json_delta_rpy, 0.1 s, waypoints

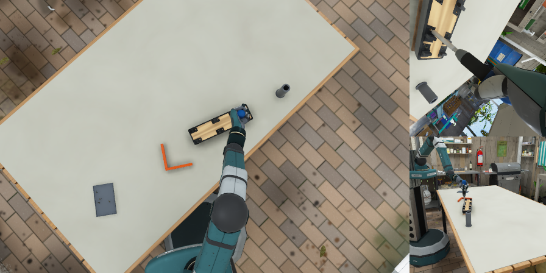R 633 -336 223, 39 -88 -28, 85 46 -26, 0, tips 36 63 103, 19 35 71, 6 36 69. Base. Camera 432 -86 1386, 11 -3 -99, -22 -98 1

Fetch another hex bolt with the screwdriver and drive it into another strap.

{"arm": {"position": {"x": -0.5, "y": 0.6, "z": -5.2}, "rotation": {"roll": -0.6, "pitch": 0.3, "yaw": 0.3}, "thumb": {"thumb_x": -1.5, "thumb_y": 3.4, "thumb_z": -1.7}, "index": {"index_x": 2.1, "index_y": 9.8, "index_z": -14.0}, "middle": {"middle_x": 0.6, "middle_y": 8.8, "middle_z": -15.8}}}
